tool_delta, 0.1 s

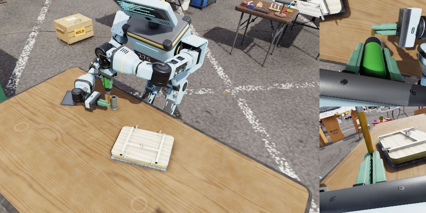R -241 968 1118, 94 0 -34, -34 1 -94, 3. L -232 821 1114, 1 100 0, -82 1 57, 33. Base. Camera 1094, 5 65 76, 100 -7 0

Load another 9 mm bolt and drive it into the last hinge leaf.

R502500500500500500503 L500500505500501500490 B500500500
